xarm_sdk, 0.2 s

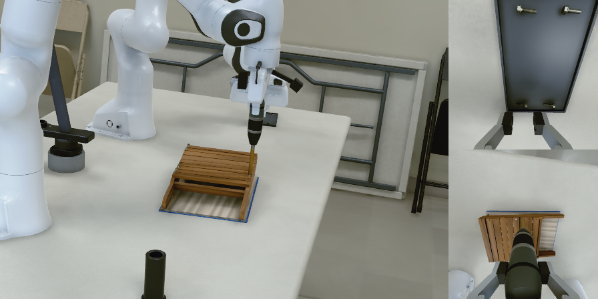R 520 3 252, 0 0 -100, 11 -99 0, 37. L 406 651 39, 0 0 -100, 99 14 0, 25. Camera 830 -1692 751, -21 92 -34, 97 25 8
right.set_servo_cartesian([519.5, 3.1, 251.6, -179.8, -0.1, 6.5])
right.set_gripper_position(389)
left.set_servo_cartesian([406.3, 650.6, 38.9, 180.0, 0.1, 98.2])
left.set_gripper_position(269)

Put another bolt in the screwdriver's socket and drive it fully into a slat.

right.set_servo_cartesian([519.1, 5.1, 251.6, -179.8, -0.2, 6.5])
right.set_gripper_position(13)
